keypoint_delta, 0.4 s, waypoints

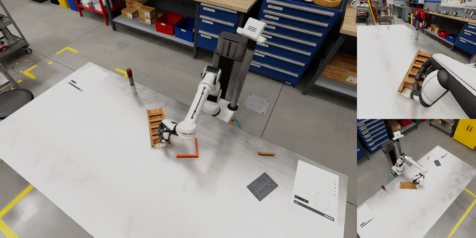R -119 1029 680, -45 88 -10, -19 2 98, 0, tips 25 51 155, 26 81 157, 9 63 91, -14 60 81, -31 58 74. Base. Camera 1847, 0 78 63, 100 0 0

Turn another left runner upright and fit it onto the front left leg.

R501508500500501500500501500t501503498i500497498m500500500r500500500l501500500 B500500500
